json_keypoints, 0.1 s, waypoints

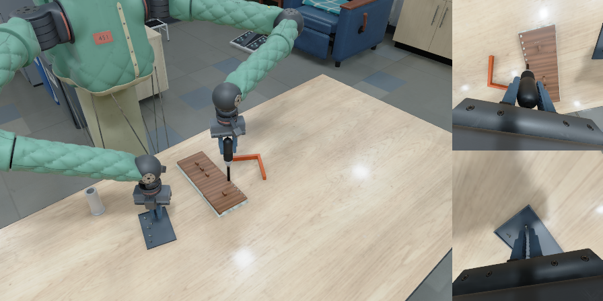R 685 -189 787, 0 0 -100, 64 76 -1, 8. L 711 98 932, 0 0 -100, -50 -86 0, 32. Base. Camera 1422 -450 1693, -61 46 -65, 62 78 -2
{"right": {"points": [685.4, -188.0, 907.2, 675.9, -199.1, 787.2, 693.8, -177.9, 787.1]}, "left": {"points": [711.0, 97.7, 1052.2, 697.7, 75.1, 932.2, 724.1, 120.4, 932.2]}, "base": [0.0, 0.0, 0.000]}

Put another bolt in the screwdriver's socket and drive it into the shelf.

{"right": {"points": [685.9, -188.1, 902.8, 676.8, -200.2, 782.9, 694.5, -177.4, 782.7]}, "left": {"points": [711.0, 97.5, 1049.9, 705.8, 89.0, 929.9, 715.9, 106.2, 929.9]}, "base": [0.0, -0.4, 0.000]}
